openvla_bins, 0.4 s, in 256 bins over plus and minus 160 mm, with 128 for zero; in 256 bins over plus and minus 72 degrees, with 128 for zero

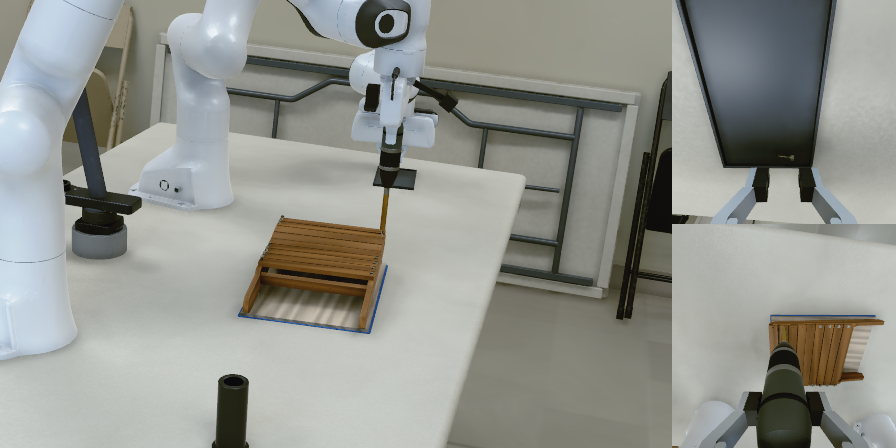R 100 -162 1889, -7 94 34, -14 33 -93, 37. L 134 -164 2582, -8 94 34, -99 -11 8, 25. Camera 751, 8 -94 -34

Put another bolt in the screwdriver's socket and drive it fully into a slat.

128 130 129 128 128 128 4 128 128 128 128 128 128 78
